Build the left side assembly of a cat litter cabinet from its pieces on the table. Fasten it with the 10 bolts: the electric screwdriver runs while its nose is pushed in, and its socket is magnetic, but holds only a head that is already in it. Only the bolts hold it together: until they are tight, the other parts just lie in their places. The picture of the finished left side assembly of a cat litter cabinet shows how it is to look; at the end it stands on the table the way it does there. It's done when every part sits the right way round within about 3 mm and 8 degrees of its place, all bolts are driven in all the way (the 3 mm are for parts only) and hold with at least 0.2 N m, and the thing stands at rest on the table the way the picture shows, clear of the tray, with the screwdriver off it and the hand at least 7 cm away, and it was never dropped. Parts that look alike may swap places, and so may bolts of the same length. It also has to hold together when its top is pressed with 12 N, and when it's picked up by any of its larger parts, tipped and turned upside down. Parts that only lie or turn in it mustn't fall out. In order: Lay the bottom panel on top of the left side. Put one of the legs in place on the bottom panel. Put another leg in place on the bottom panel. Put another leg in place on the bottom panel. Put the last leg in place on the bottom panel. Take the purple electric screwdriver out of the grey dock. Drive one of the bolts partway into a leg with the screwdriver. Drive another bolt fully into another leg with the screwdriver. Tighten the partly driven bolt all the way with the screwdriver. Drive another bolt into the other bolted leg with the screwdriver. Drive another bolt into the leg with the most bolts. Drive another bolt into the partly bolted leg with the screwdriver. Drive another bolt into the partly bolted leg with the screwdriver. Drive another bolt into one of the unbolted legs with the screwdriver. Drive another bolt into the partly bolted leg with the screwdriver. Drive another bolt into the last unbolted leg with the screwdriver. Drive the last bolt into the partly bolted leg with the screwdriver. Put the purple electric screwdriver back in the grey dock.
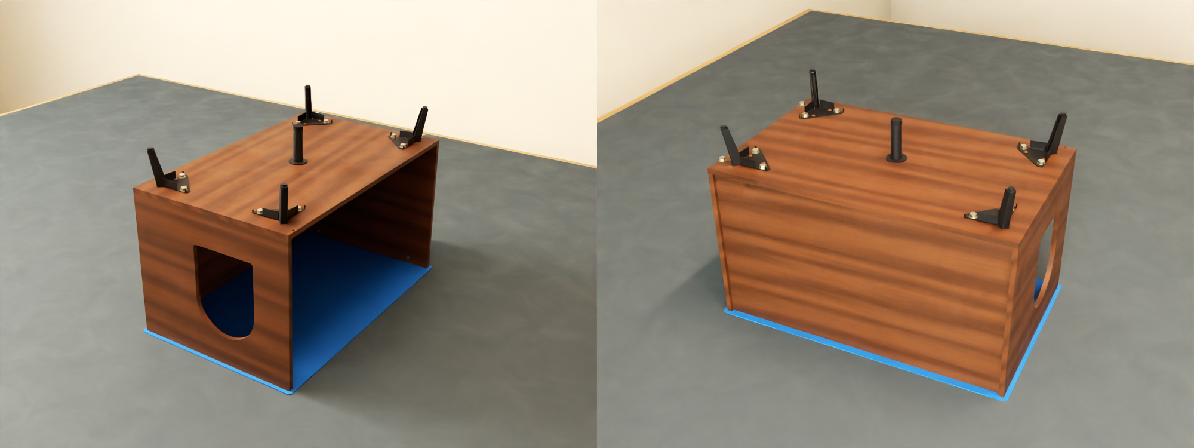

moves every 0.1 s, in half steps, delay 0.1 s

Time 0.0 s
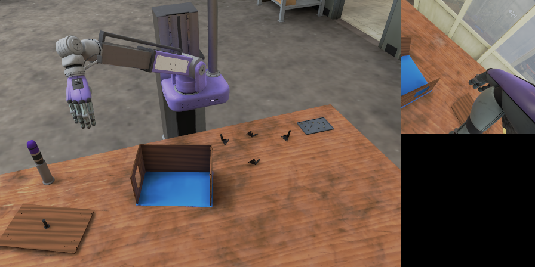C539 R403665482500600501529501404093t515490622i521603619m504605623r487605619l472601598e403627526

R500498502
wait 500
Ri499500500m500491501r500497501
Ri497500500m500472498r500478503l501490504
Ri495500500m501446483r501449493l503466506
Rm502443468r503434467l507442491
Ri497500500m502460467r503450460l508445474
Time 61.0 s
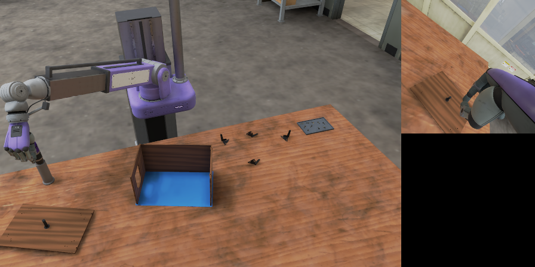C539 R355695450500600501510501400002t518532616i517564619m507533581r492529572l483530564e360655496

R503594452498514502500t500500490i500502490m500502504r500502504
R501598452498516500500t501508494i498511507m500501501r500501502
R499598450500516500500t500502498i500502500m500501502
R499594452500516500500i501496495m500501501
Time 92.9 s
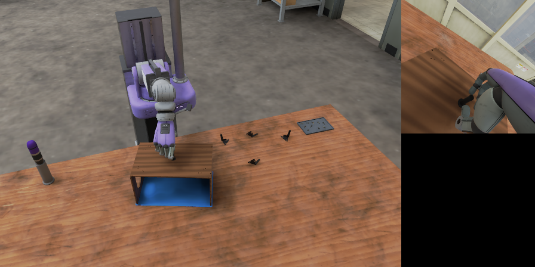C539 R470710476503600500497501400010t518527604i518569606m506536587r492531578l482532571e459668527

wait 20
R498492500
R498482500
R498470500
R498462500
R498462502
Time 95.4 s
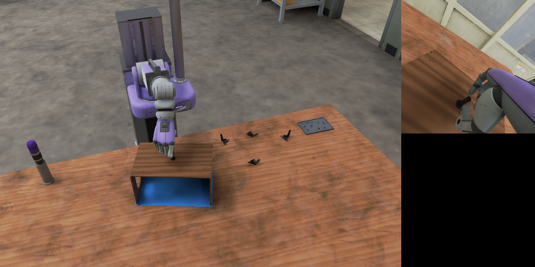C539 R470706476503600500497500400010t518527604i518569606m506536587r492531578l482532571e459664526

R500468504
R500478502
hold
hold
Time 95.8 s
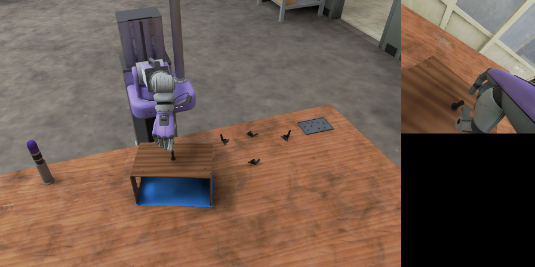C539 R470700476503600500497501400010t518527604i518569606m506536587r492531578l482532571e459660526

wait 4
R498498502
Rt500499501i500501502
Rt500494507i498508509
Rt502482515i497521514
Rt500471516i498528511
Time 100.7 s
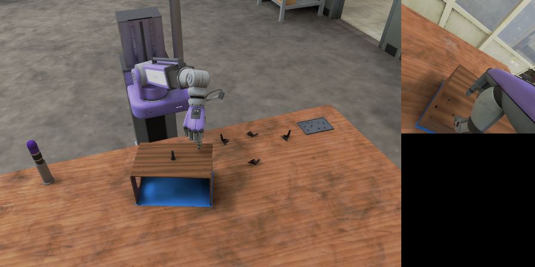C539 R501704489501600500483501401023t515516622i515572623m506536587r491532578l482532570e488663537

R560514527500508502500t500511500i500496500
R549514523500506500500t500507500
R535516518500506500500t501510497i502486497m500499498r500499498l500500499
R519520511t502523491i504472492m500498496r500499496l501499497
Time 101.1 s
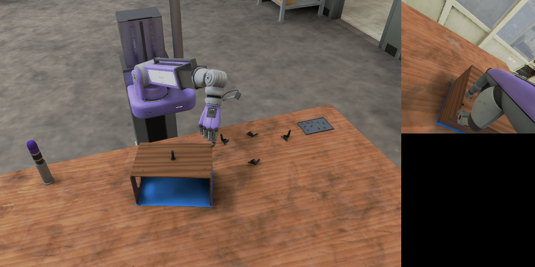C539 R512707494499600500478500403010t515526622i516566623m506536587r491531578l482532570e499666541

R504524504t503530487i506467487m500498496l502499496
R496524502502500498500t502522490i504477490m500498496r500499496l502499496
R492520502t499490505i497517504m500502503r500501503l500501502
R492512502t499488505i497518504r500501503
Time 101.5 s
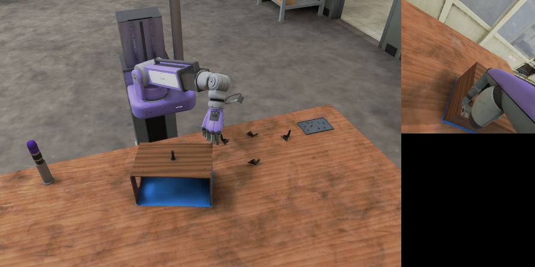C539 R512712494500600501477501403000t516539617i518550619m506534583r491530575l483531566e499670541

R496506500i497517504
Rl500501502
hold
Rl500500501
hold
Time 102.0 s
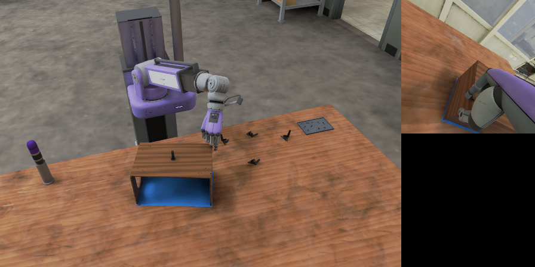C539 R512713494500600501477501403009t515528622i515567623m506536586r491531578l482532570e499671541

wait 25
R496498500
R494498500
R492498500
R490498501
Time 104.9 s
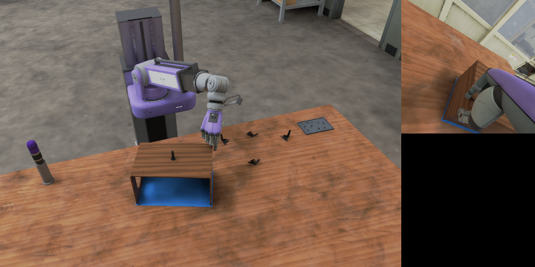C539 R511713494500600501477501403009t515528622i515567623m506536586r491531578l482532570e499671541

hold
R492498500
hold
R494498502
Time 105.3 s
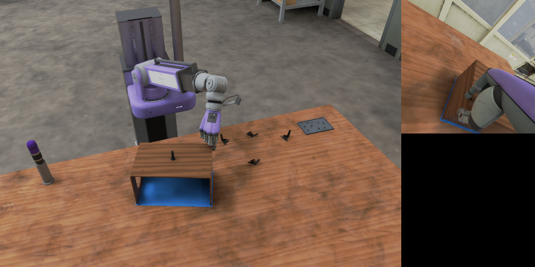C539 R510713494500600501477501403009t515528622i515567623m506536586r491531578l482532570e498671541

R494498502
hold
hold
hold
hold
hold
hold
hold
hold
Ri499501500
hold
hold
hold
hold
hold
hold
hold
hold
Ri499502500
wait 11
Ri498502500
hold
hold
hold
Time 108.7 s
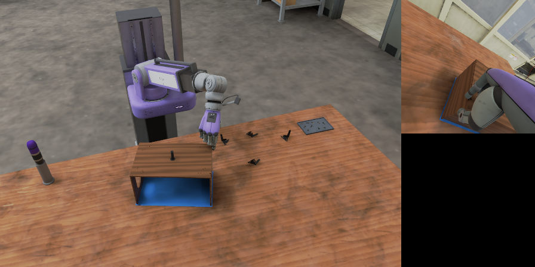C539 R510713495500600501477501403009t515528622i515567623m506537586r491531578l482532570e497671541

hold
hold
hold
hold
hold
hold
Ri498503500
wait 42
R502494500
R512486501
R524490503500496500500i499501500
R532502504500492500500i500498500
R544516508500488500500
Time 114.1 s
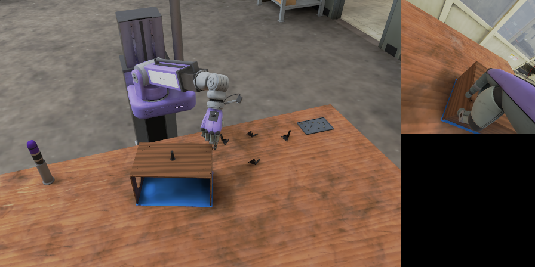C539 R513712495500600501479501402010t515528622i515569623m506537587r491531578l482532570e501670541

R555526513500484500500
R567536516500480500500i500499500
R575542518500478498500
R581548518500476498500
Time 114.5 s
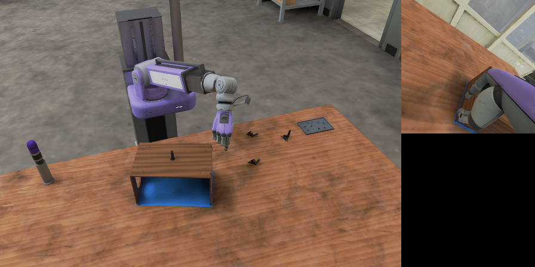C539 R526718497499600501491501400009t515528622i515567623m506537587r491531578l482532570e509676543

R585552519500476498500
R587552517500476498500
R583548516500478498500
R571540516500480498500
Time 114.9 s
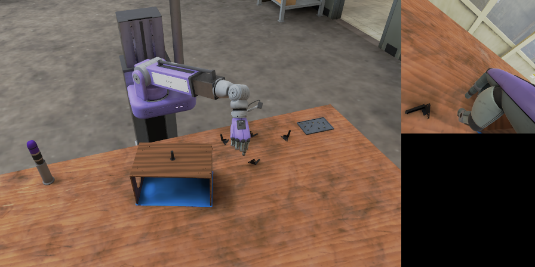C539 R544729501499600500507501400009t515528622i515567623m506537587r491531578l482532570e521684545

R557534517500482498500
R537530512500488498500
R520530507500494498500
R508526504
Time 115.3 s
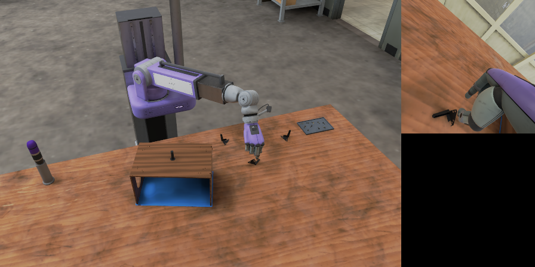C539 R554737503499600500518501402009t515528622i515567623m506537587r491531578l482532570e527690546

R500520502500498500500
R496510502
hold
R498498500
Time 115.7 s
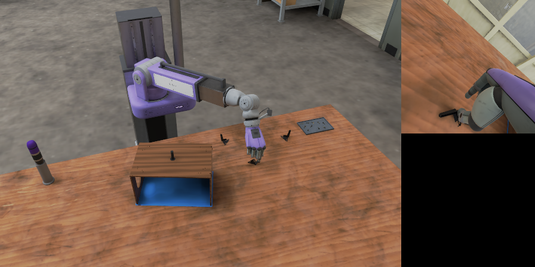C539 R555741504499600500519501402009t515528622i515567623m506537587r491531578l482532570e527693547

hold
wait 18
R498502500
R498506498
R498508496
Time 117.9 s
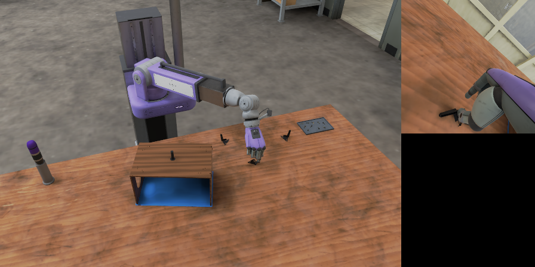C539 R555741504499600500519501402009t515528622i515567623m506537587r491531578l482532570e527693546

R498506496
R496504494500502498500
R493500490
R491500486
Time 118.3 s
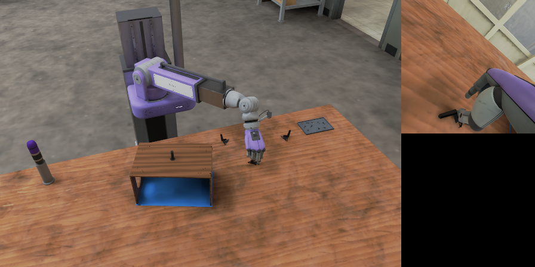C539 R555743502500600500518500402009t515528622i515567623m506537587r491531578l482532570e526694545

R489500483
R489502481
R487502479
R489504481
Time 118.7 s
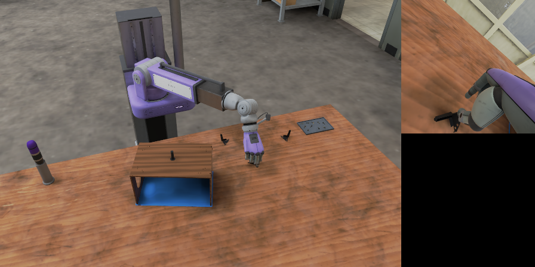C539 R553743498500600501518501402009t515528622i515567623m506537587r491531578l482532570e525695542

R489508481
R489512483
R489512485
R491508490
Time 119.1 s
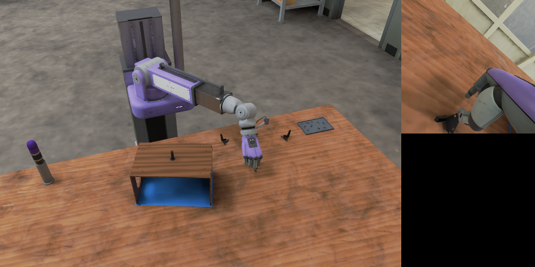C539 R551746494500600501518501402009t515528622i515567623m506537587r491531578l482532570e523697538

hold
hold
hold
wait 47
R498490500
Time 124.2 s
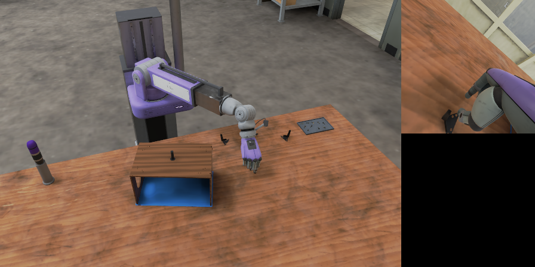C539 R550746494500600501518501402009t515528622i515567623m506537587r491531578l482532570e523698538

R496480500
R497476510
R499476524
R504478532500502500500
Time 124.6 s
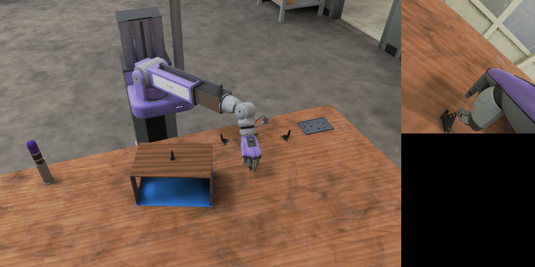C539 R550742496500600500518500402009t515528622i515567623m506537587r491531578l482532570e523694540

R510478534
R514484531
R514492527
R507504518
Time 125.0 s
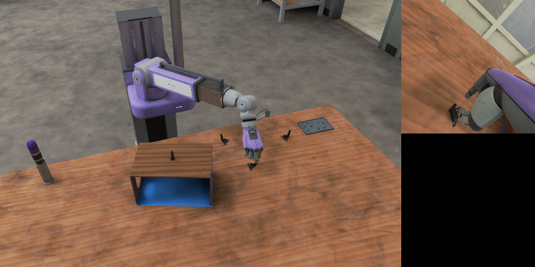C539 R553740502500600500517500402009t515528622i515567623m506537587r491531578l482532570e525692546

R502516508
R500522502
R500520500
R498512500
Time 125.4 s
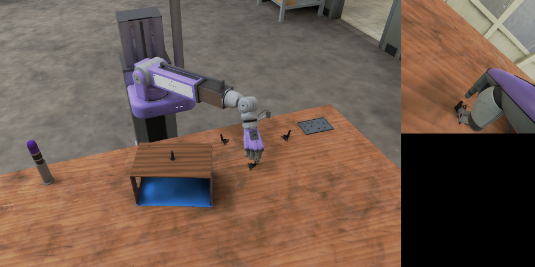C539 R554744503500600500517500402009t515528622i515567623m506537587r491531578l482532570e525695546

hold
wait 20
Rt500501500i500498500
R498504502t500505500i500496499
R500512502
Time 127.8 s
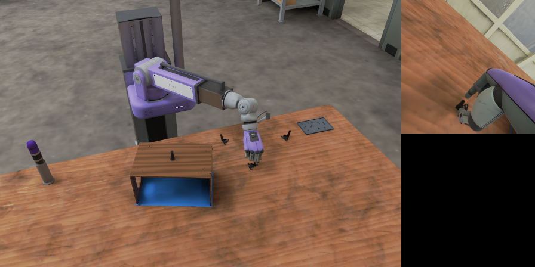C539 R554744503500600500517500402008t515528622i515566623m506537587r491531578l482532570e525696546

R500518502t500503499i500497499
R500518500t501505498i501494499m500499497r500499497l500500498
Rt501508496i501490498m500498496r500499496l501499496
R498502500t501508497m500498496r500499496
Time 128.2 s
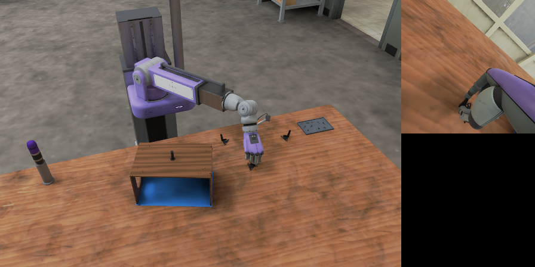C539 R554748503500600500517501402000t515534621i516560622m506536585r491531577l482532569e526699546

Rt500502499i500497499m500498496r500499496l502499496
Rt500502500i500498500m500498496r500499496l501499496
Rt500503499i500497499m500499496r500499496
Rm500499496r500499496l501499496
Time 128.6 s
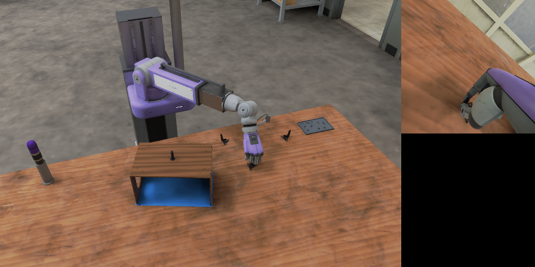C539 R554748503500600500517500402000t516537619i517556621m506533580r491530572l483531564e526699546

Rt501508498i501492497m501499496r500499496l501500496
Ri501492498m501499496r500499496
Rm500499496r500499496l500500498
Rm500499496r500500496l500500498
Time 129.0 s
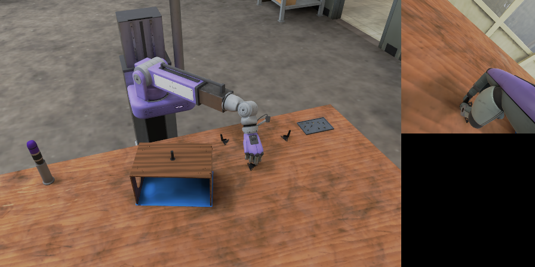C539 R554748503500600500517500402000t516538620i517555621m507532575r492529568l484530560e526699546

Rt501510498i502490497m500500496r500500496
Rt501512497l500501499
Rm500501498r500500497l500501499
Rm500500498
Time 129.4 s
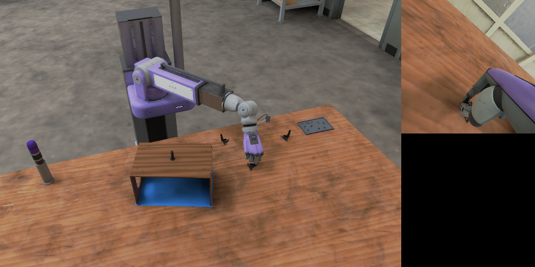C539 R554748503500600500517500402000t515538621i518554621m507532571r492528565l483531557e526699546

hold
hold
hold
Rt502512496
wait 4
Rt502512495
hold
hold
hold
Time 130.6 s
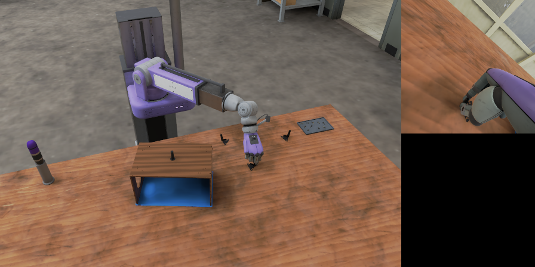C539 R554748503500600501517501402000t516539621i518555621m507532570r492528564l483531556e526699546

hold
Ri501491497
hold
Rt503513495
hold
Ri501492497
hold
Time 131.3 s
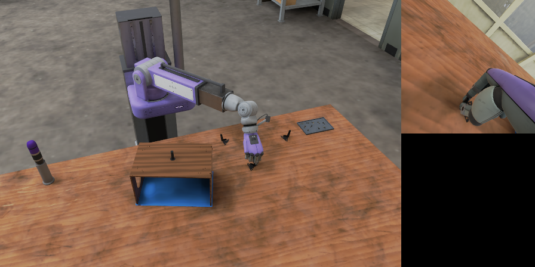C539 R554748503500600501517501402000t516539621i517555621m507532570r492528564l483531556e526699546

hold
Ri501490497
R498490500
R498476498
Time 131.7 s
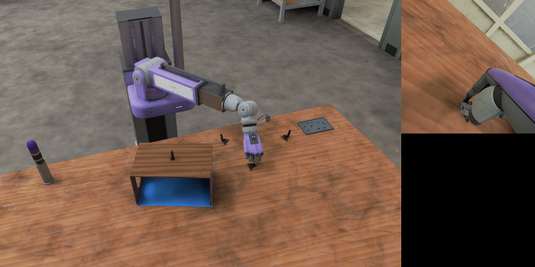C539 R554748503500600501517501402000t516540621i517556621m507532570r492528564l483531556e526699546

R496462496500502500500
R492456492500506500500
R481456481500512498500
R470458470500518498500
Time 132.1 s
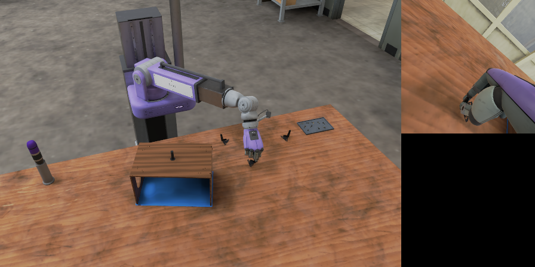C539 R552740501500600501513500401000t516540621i517556621m507532570r492528564l483531556e525692545

R460452460500524498500t502512495
R453448454500528498500
R447446451500532496500
R445446449498534498500
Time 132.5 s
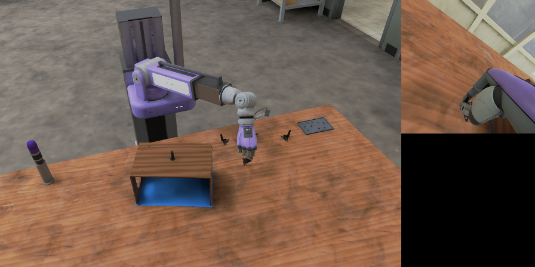C539 R545731494502600500497501400000t516540621i517556621m507532570r492528564l483531556e523686540

R445444451498532498500i502491497
R445442449498532498500
R445440445500534498500i502490497
R447442443500534500500
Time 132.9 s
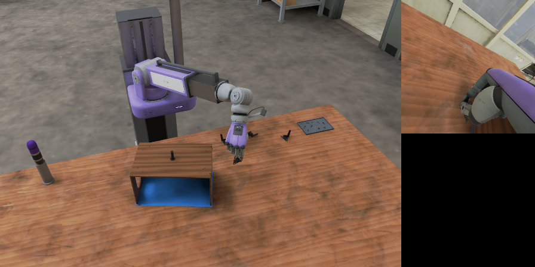C539 R532718481504600499471500404000t516540621i517557621m507532570r492528564l483531556e518674528

R447442445498534500500i501488496
R447446449498532498500i501490497
R441450449498532498500
R439456451498534498500i501489497
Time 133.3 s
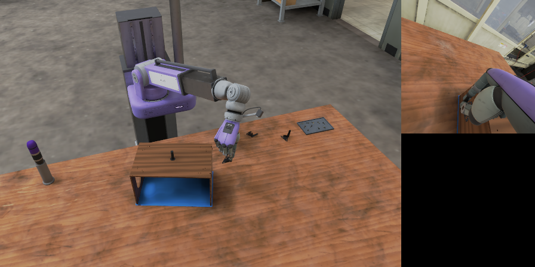C539 R521707470505600497449500414000t516540621i517557621m507532570r492528564l483531556e515664517

R437464453500534498500
R438470457500532498500i501490497
R438478461498530498500t501511495
R442484465498526500500
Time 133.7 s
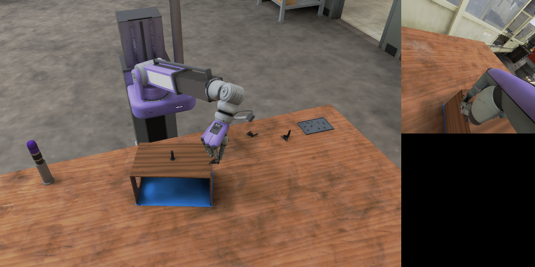C539 R509701461506600495430501428000t516540621i517556621m507532570r492528564l483531556e509659506

R452494473500522500500
R461500478500516500500
R475510487498510500500
R486518495498506500500
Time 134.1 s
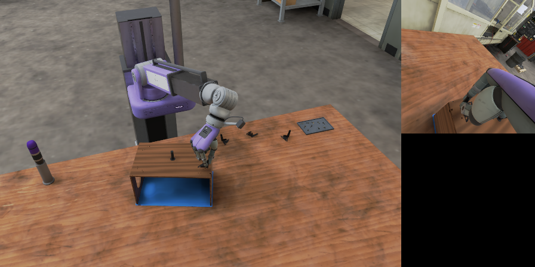C539 R502701456506600495423501437000t516540621i517556621m507532570r492528564l483531556e506658501

R494520498
R498516500
R498508502
hold
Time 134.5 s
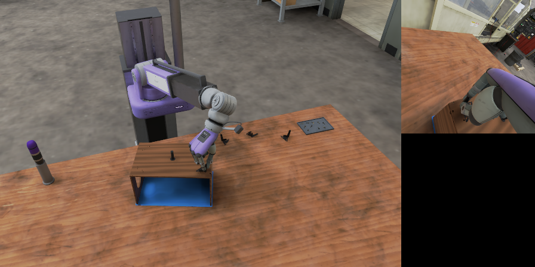C539 R501705455505600494421500438000t516540621i517556621m507532570r492528564l483531556e505662500

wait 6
Ri502490497
hold
hold
hold
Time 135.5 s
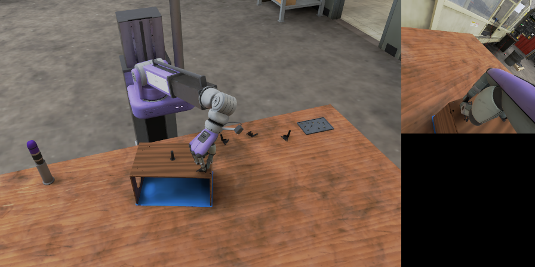C539 R501705455505600494421500438000t516540621i517556621m507532570r492528564l483531556e505662500

hold
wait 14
R498498502500498500500
R500500502500496500500
R500504502500496500500
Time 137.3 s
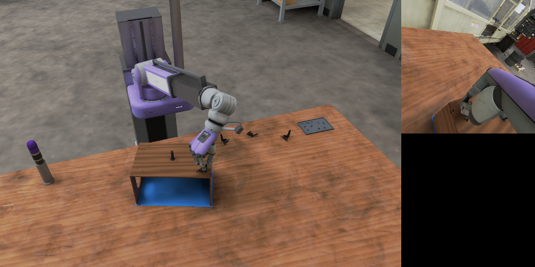C539 R501705456505600494422500437000t516540621i517556621m507532570r492528564l483531556e505663500

R498506502
R496504502
R496502502
hold
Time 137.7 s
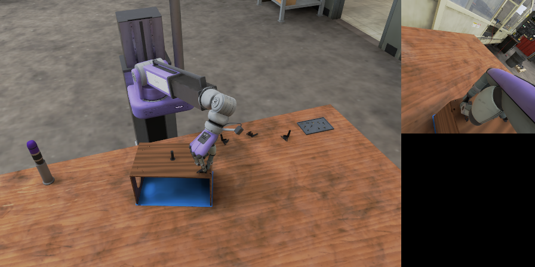C539 R501706456505600494423500436000t516540621i517556621m507532570r492528564l483531556e505664501

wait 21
R498498502500502500500
R498500502500506500500
R500502502500506500500
R500502502
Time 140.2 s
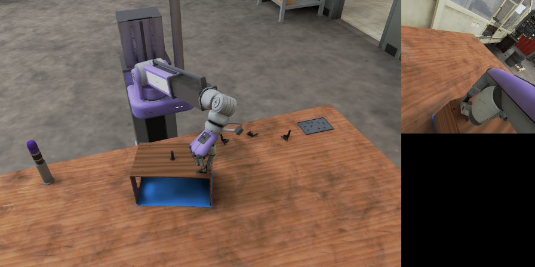C539 R501707456505600494421500438000t516540621i517556621m507532570r492528564l483531556e505664500

hold
hold
R496498500
Rt502511496
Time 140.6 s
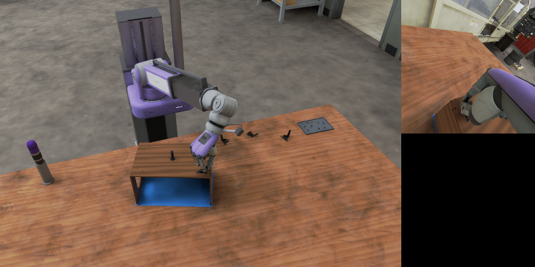C539 R501707456505600494421500439000t516540621i517556621m507532570r492528564l483531556e505664500

hold
hold
hold
hold
